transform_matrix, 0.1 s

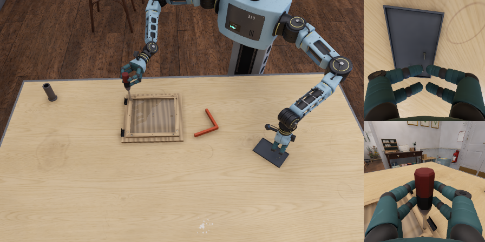R 630 -347 936, 98 9 -16, 9 -100 0, 25, tips 19 -20 131, 19 21 130, -19 21 130, -19 -20 131. L 462 439 799, 0 14 -99, -100 1 0, 5, tips 19 10 109, 19 -11 109, -19 -10 109, -19 10 109. Base. Camera 1314 446 1995, -49 -33 -81, -57 82 1
right matrix: 0.162 0.091 0.983 0.630 0.013 -0.996 0.090 -0.347 0.987 -0.002 -0.163 0.936; gripper: 0.025; thumb: 0.019 -0.020 0.131; index: 0.019 0.021 0.130; middle: -0.019 0.021 0.130; ring: -0.019 -0.020 0.131
left matrix: -0.006 -1.000 0.001 0.462 -0.991 0.006 0.136 0.439 -0.136 0.000 -0.991 0.799; gripper: 0.005; thumb: 0.019 0.010 0.109; index: 0.019 -0.011 0.109; middle: -0.019 -0.010 0.109; ring: -0.019 0.010 0.109
base: 0.000 0.000 0.000

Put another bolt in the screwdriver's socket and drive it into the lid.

right matrix: 0.165 0.092 0.982 0.629 0.013 -0.996 0.091 -0.347 0.986 -0.003 -0.166 0.931; gripper: 0.010; thumb: 0.019 0.005 0.120; index: 0.018 -0.018 0.107; middle: -0.019 -0.017 0.108; ring: -0.019 0.018 0.109
left matrix: -0.005 -1.000 0.000 0.462 -0.991 0.005 0.136 0.439 -0.136 0.001 -0.991 0.799; index: 0.019 -0.011 0.108
